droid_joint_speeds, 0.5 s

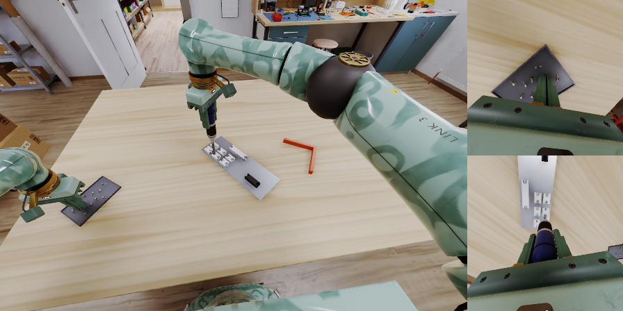R joints 104 -2 -90 51 128 -111 33, 598 16 182, 1 0 -100, -83 55 0, 33. L joints 33 67 -31 100 101 -105 59, 442 443 16, 0 0 -100, -7 100 0, 1. Torso joints 251. Base. Camera 180 -9 520, 62 -8 -78, -12 -99 0

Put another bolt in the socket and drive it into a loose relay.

[-0.02, -0.01, 0.00, 0.00, -0.02, 0.02, -0.01, 0.79, 0.16, -0.06, 0.01, 0.08, 0.21, -0.38, -0.59, 1.00, 0.001, 0.000, 0.000, 0.000]
